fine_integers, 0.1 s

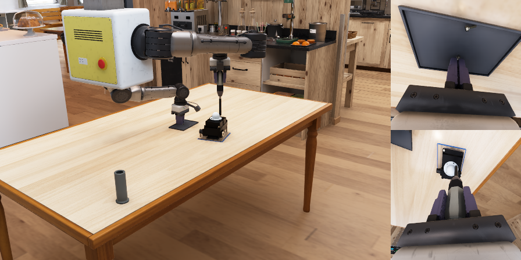R 535 -160 287, 2 1 -100, 57 -82 0, 30. L 559 117 17, 0 9 -100, -100 -5 0, 2. Base. Camera -1072 -1215 733, 75 57 -34, 59 -80 -3
53488,-16046,28664,-29958,-9280,-338,3047,55875,11706,1740,-22310,21182,995,154,0,0,0

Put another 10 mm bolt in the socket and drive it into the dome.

53489,-16046,28664,-29958,-9279,-333,0,55856,11726,1559,-22316,21202,941,33,2,0,2
